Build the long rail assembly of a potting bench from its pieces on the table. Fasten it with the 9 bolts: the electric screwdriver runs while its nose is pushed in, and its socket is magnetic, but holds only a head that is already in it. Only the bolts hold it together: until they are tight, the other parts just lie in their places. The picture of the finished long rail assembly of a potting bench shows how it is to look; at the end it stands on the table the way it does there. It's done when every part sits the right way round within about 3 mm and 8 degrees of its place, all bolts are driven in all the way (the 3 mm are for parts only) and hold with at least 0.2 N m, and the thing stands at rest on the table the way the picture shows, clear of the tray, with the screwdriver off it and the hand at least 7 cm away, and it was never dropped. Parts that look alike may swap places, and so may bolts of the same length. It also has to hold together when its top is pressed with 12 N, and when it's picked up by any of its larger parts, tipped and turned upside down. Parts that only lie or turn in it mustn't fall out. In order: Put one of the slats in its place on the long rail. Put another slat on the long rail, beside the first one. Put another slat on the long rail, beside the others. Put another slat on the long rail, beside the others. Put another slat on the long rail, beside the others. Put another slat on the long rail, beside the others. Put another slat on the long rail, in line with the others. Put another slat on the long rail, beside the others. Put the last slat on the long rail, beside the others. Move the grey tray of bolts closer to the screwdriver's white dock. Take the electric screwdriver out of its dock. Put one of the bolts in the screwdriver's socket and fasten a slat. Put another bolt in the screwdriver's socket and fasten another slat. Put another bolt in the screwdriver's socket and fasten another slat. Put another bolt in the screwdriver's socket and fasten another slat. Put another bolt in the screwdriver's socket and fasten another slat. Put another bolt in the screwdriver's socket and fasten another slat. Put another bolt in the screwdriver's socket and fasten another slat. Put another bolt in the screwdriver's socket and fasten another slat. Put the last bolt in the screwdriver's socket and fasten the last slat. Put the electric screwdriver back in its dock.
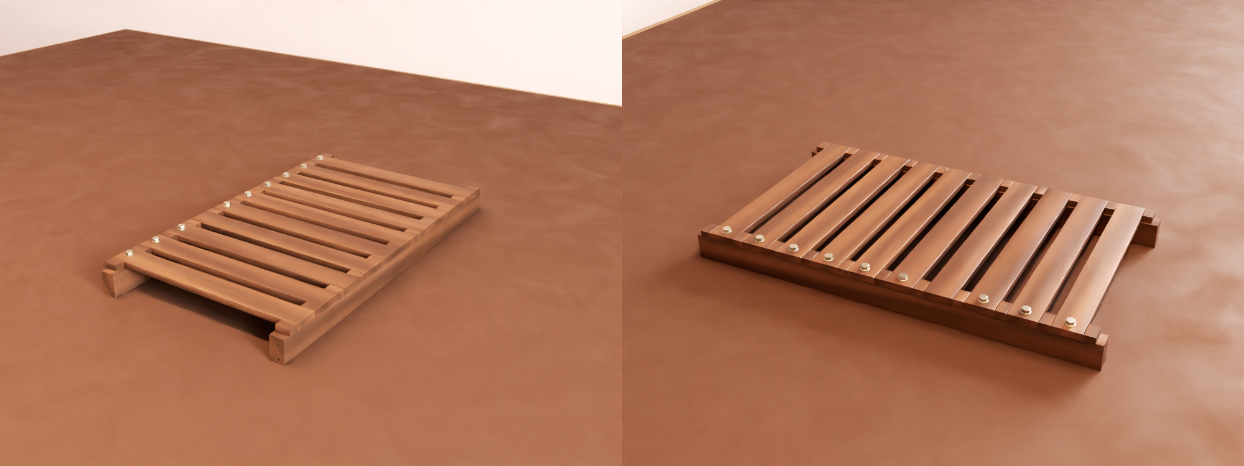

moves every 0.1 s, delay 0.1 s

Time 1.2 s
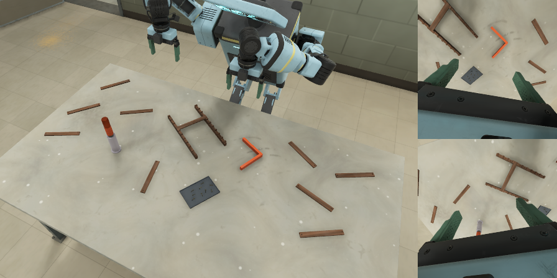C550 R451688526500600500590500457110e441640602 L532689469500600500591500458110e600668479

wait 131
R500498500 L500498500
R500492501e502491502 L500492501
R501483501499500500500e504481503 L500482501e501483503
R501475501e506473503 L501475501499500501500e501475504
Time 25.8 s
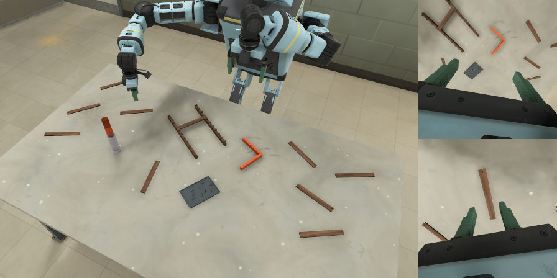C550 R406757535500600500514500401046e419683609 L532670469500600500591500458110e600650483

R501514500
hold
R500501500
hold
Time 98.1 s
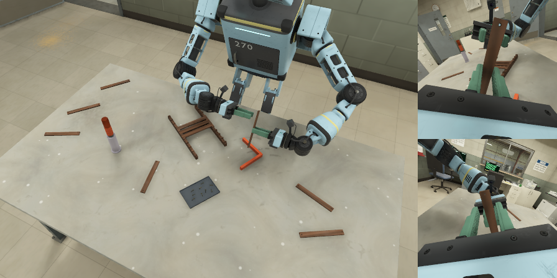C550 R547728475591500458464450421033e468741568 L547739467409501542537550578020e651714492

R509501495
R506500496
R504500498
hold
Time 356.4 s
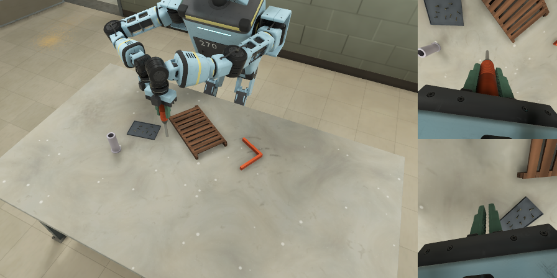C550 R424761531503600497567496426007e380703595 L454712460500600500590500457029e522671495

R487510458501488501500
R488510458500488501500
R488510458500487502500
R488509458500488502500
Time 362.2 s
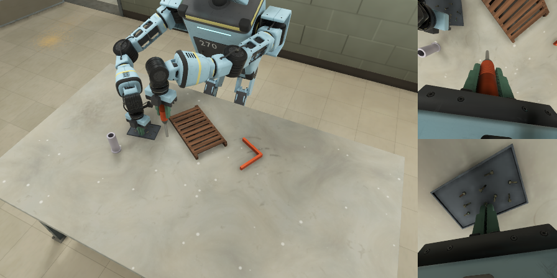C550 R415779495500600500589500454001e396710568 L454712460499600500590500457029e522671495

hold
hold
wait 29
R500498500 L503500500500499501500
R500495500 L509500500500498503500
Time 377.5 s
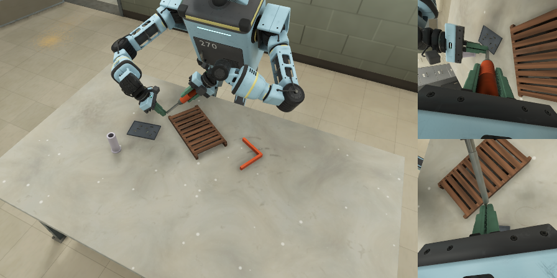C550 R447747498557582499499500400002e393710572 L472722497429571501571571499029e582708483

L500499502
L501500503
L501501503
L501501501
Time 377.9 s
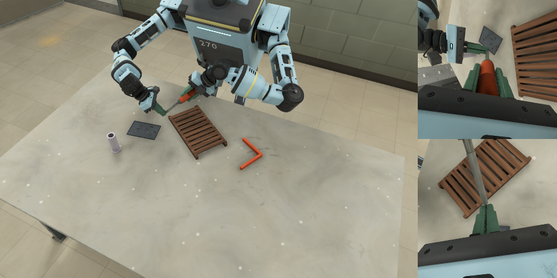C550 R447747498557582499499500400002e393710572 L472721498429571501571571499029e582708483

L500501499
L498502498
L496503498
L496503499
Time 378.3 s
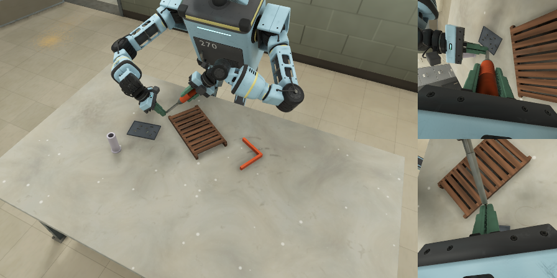C550 R446748498557582499499500400002e393710572 L472722498429571501571571499029e582709484

L497502500
L499500500
L501498500
L501498500
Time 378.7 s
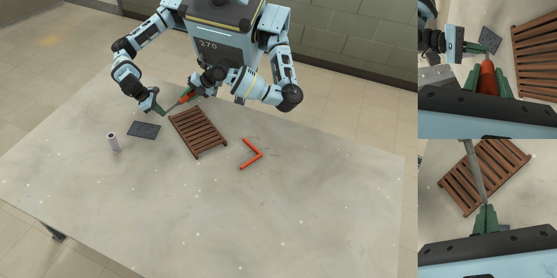C550 R446748498557582499499500400002e393710572 L471722497430571501571570499029e582708483

hold
L500499500
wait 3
L500499500
L501499500
hold
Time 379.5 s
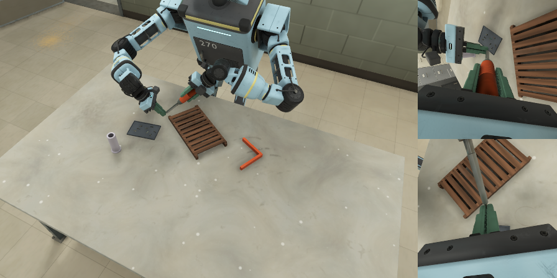C550 R447747498557582499499500400002e393710572 L472722497430571501571570499029e582708483

hold
L500499500
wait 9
L501499500
L502498500
L503496500
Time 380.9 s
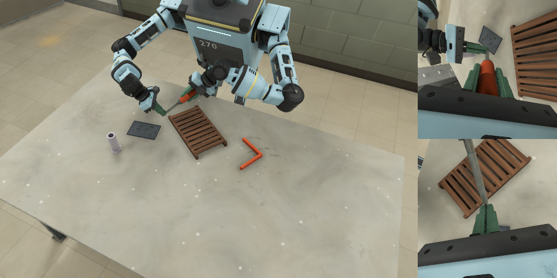C550 R447747498557582499499500400002e393710572 L472721497429571501571571499029e583708483

L505494499
L507492499
L507491499
L507491498
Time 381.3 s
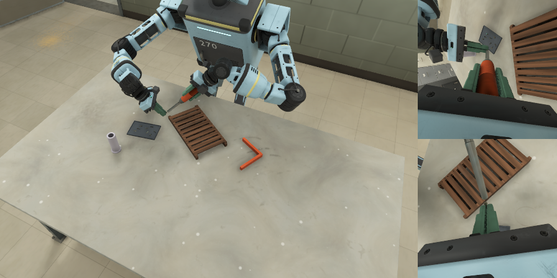C550 R447747498557582499499500400002e393710572 L475719497429571501571571499029e585706483

L506493497
L505495498
L503497499
hold
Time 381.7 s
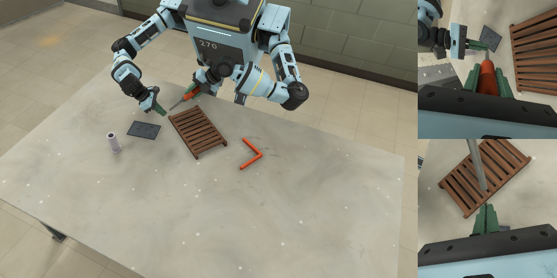C550 R447747498557582499499500400002e393710572 L477716496429571501571571499029e587705483

hold
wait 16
L500500500
L498502501
L495504502
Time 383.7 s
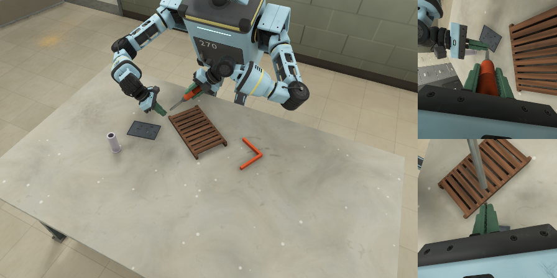C550 R447747498557582499499500400002e393710572 L477717496429571501571571499029e586705483

R500501500 L492507502
L491510503
L492510503
L493508502
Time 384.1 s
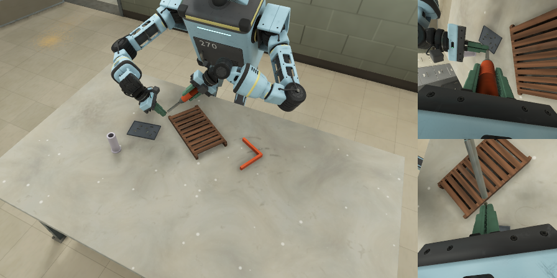C550 R447748498557582499499500400002e393710572 L473721497430571501571570499029e583708483

R500499500 L495504501
L497502501
L498501501
L499501502
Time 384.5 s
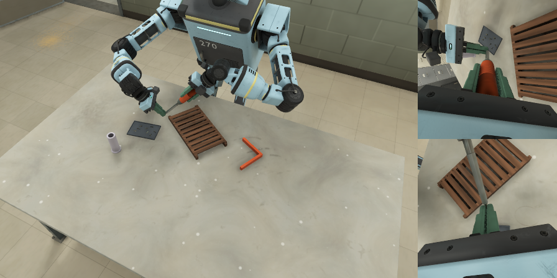C550 R446748498557582499499500400002e393710572 L472722498430571501571570499029e582709484

hold
L500502500
L500502499
L500502498
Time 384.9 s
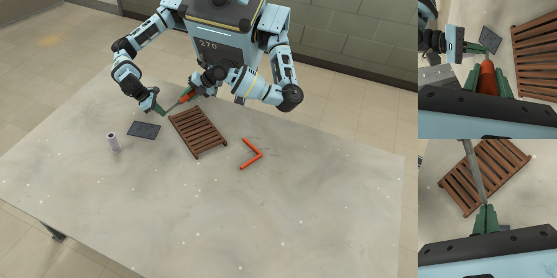C550 R446748498557582499499500400002e393710572 L472722498429571501571571498029e582709484

L499501497
L498500497500499500500
L498499499
L498498500
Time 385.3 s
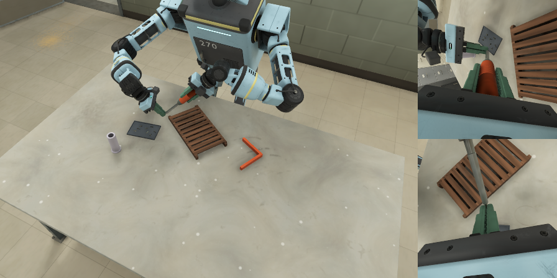C550 R446748498557582499499500400002e393710572 L472722497429571502571571499029e582709484

L498499501
L498499502
L499500502
L499501502
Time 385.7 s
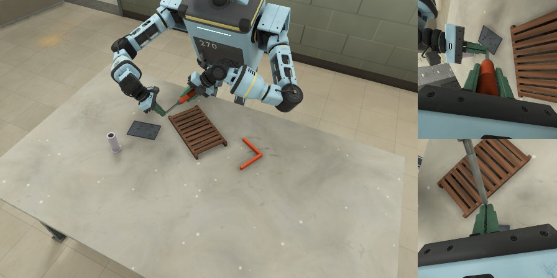C550 R446748498557582499499500400002e393710572 L471722498430571500571570499029e581709483

L499502501
L499502500
L497503499
L494504499
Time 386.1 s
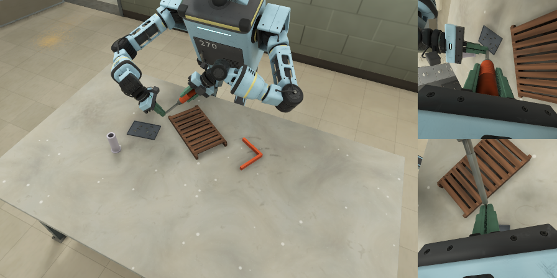C550 R446748498557582499499500400002e393710572 L471723498429571500571571499029e581709484

hold
hold
L499500501
L501499500
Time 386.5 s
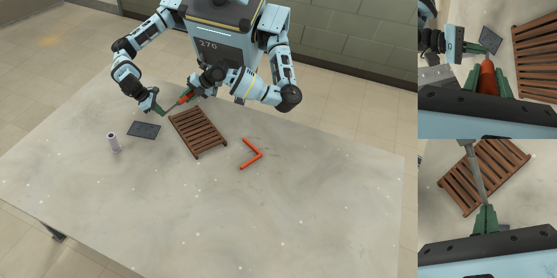C550 R446748498557582499499500400001e393710572 L470723498430571501571570499029e581709484

L502498500
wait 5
L500499500
L501499500
hold
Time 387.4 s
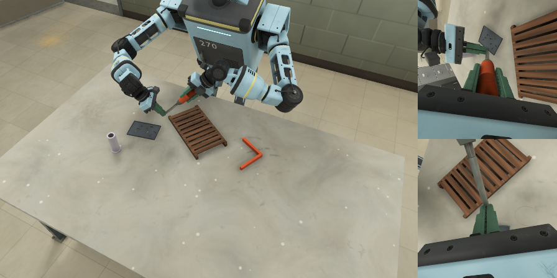C550 R446748498557582499499500400001e393710572 L471722498429571501571571499029e581709484

hold
L499500500
L499501500
L499501502
hold
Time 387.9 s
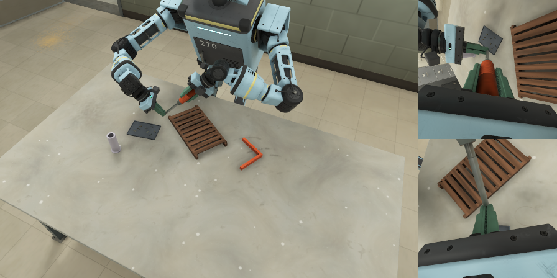C550 R446748498557582499499500400001e393710572 L471723498429571500571571499029e581709484

L500502501
L501502500
L501501498
L500500497
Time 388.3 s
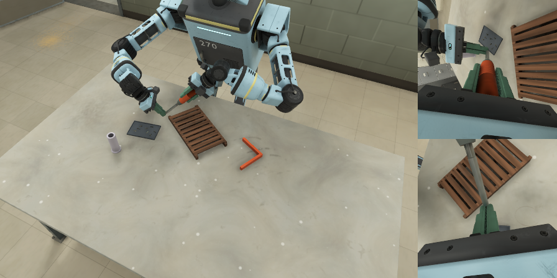C550 R447748498557582499499500400001e393710572 L471723498429570500570571499029e582710484

L499500497
L498499498
L498498499
L498498500
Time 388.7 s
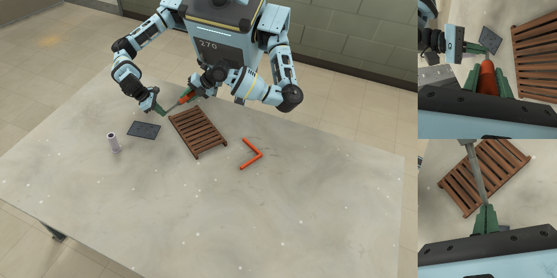C550 R446748498557582499499500400001e393710572 L471723497429571501571571499029e581709484

L498498501
L499499502
L500500502
L500501502
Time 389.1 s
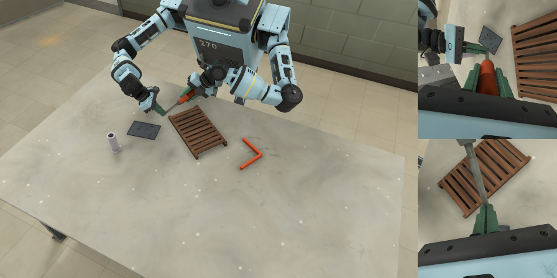C550 R446747498557582499499500400001e393710572 L471722498430571500571570499029e581709484

L499501500
L497502499
L495503499
L495504500
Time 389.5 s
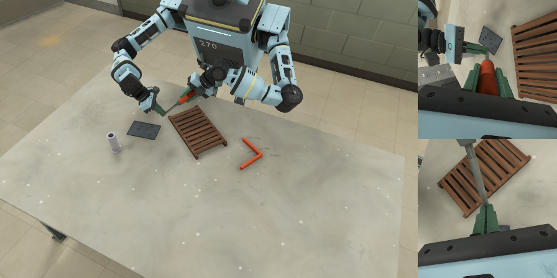C550 R446748498557582499499500400001e393710572 L470723497429571501571571499029e581709484

L496503500
hold
L500499500
L501498500
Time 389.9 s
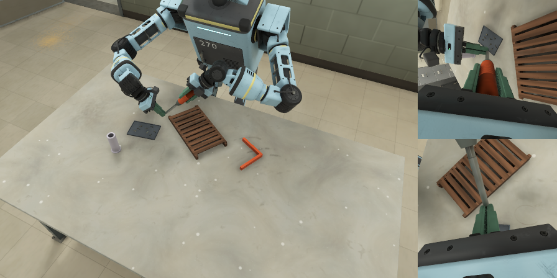C550 R446748498556583499499500400002e393710572 L470724497430571501571570499029e580710484

L500499500
L499500500
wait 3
L500499500
L501497500
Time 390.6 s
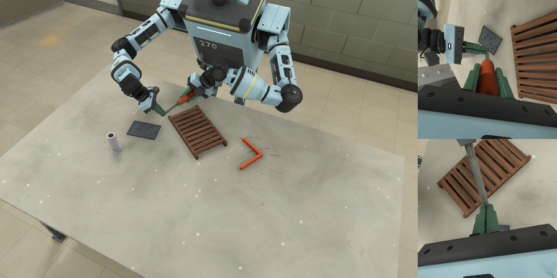C550 R446748498557582499499500400002e393710572 L471723497430571501571570499029e581709484

L501497500
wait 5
L500498500
L501498500
hold
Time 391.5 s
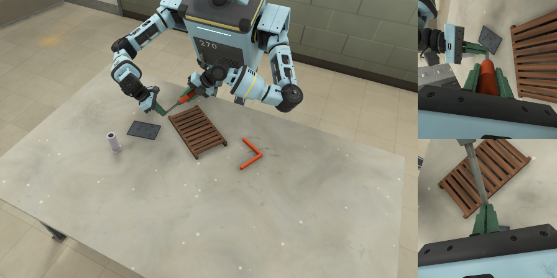C550 R447747498558582499499500400002e393710572 L471722498430571501571570499029e581709484

hold
hold
L500498500
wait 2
R500501501500500501516
hold
R500501500
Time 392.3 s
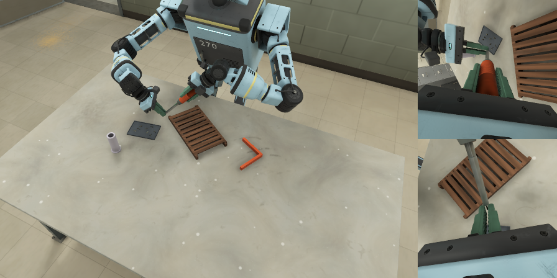C550 R447747498557582499499500400018e393710572 L471722497429571500571571499029e581709484

hold
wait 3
L501499500
L502498500
L504496501
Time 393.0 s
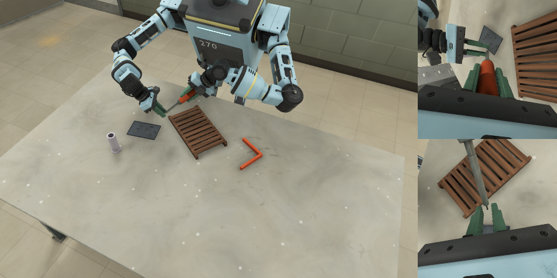C550 R447748498557582499499500400018e393710572 L472722498429571500571571499029e582709484

R500501501500501500500 L507494502500500499500
R503504506500503500500 L510494508500500495500
R507508511500506499500 L511496516500500491500
R511514518500509499500 L510502528500500485500
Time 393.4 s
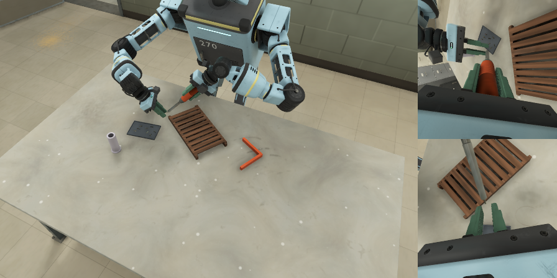C550 R448749499557582497496500400018e392711575 L475720500433574500574567499029e581706482

R514519525500513499500 L509508537500501479500
R517523531499516498500 L508514545500501474500
R518525534499517498482 L508516549499500472500
R518525532500515498500 L509516547499500473500e440482505
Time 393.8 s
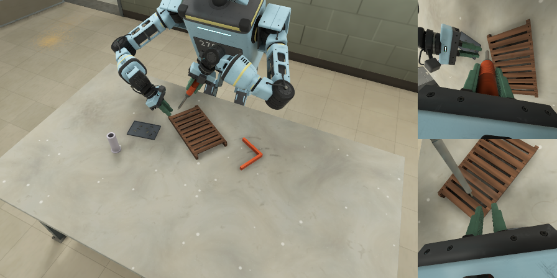C550 R454758511557581485475499403017e388717590 L479724517461592501592539499029e560699481

R517524527500513498500e496509529 L510515543500500475500e447474507
R512521520499510498500 L509514534500500480500e460472507
R508517514499507498500 L507512524500500485500e472477507
R504513507 L504509514500500491500
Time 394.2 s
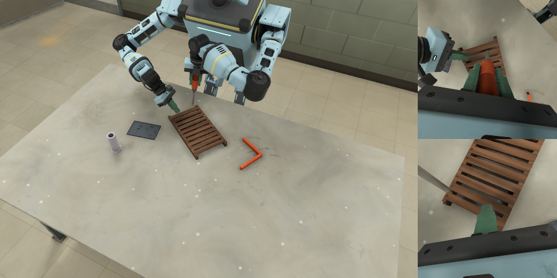C550 R460767521555579474458499409000e387721600 L483731533494600500600506499029e542689484

R501509502 L501507506
R500505500
hold
L500499500
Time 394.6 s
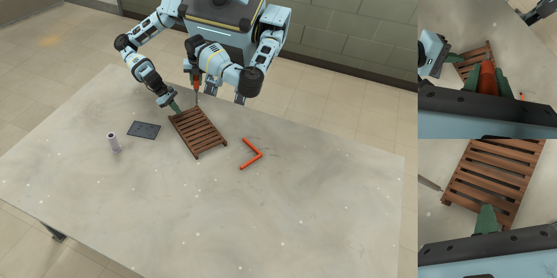C550 R461771523556579473457500410000e387722601 L483733536499600500600501499029e540689484

hold
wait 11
R500501500
R500502500
R500504500
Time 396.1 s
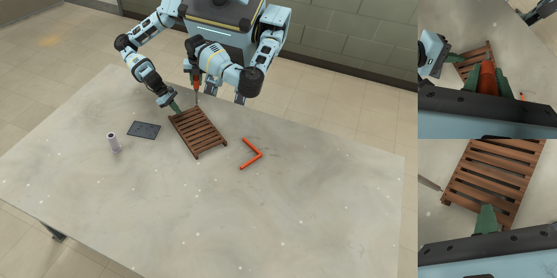C550 R461771523555579473457500410000e387722601 L483733536499600500600501499029e540689484

R500504500
R501504500
R501504500
R500504500
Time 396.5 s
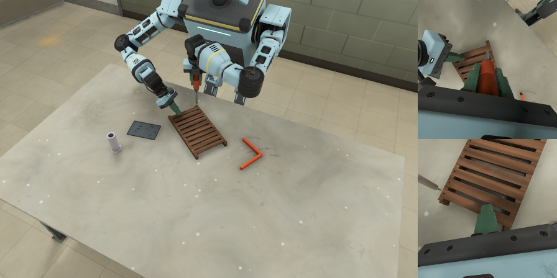C550 R461772522556579473457499410000e388723601 L483733536499600500600501499029e540689484

hold
hold
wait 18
L501501501
L502504502
